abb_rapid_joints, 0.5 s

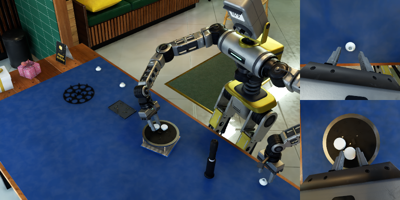R joints 74 21 -89 58 -75 74 -84, 519 -76 91, -18 38 -91, 90 43 0, 36. L joints 54 99 -94 123 -110 54 28, 232 422 56, 0 1 -100, -4 -100 -1, 54. Torso joints 431. Base. Camera 1149 983 1280, -38 -67 -64, -87 50 -1
T_ROB_R: MoveAbsJ [73.7,21.3,-89.0,58.2,-75.0,73.6,-83.6], vmax, fine, tool0;
T_ROB_R: g_MoveTo 36.1;
T_ROB_L: MoveAbsJ [53.8,99.3,-94.3,123.1,-109.7,53.9,27.5], vmax, fine, tool0;
T_ROB_L: g_MoveTo 54.1;
Set_torso [431.1];
Set_base [0.0,0.0,0.0];

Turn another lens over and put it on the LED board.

T_ROB_R: MoveAbsJ [73.3,21.1,-89.0,57.6,-75.1,73.4,-84.2], vmax, fine, tool0;
T_ROB_R: g_MoveTo 33.3;
